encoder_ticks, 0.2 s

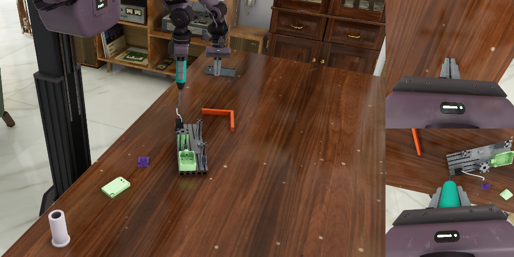R joints 114 6 -119 103 -59 17 -14, 416 17 243, 1 0 -100, 33 -94 0, 36. L joints 79 74 -121 77 -39 23 -152, 424 461 57, 12 -33 -94, -94 -33 0, 2. Torso joints 802. Base. Camera 902 -1229 873, -27 79 -54, 93 35 4
3345,2118,696,3219,1375,2245,1888,36,2945,2889,675,2929,1603,2314,321,2,802,0,0,2048

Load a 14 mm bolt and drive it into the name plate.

3366,2072,746,3158,1325,2302,2031,26,2944,2921,670,3009,1683,2358,368,0,797,0,0,2048
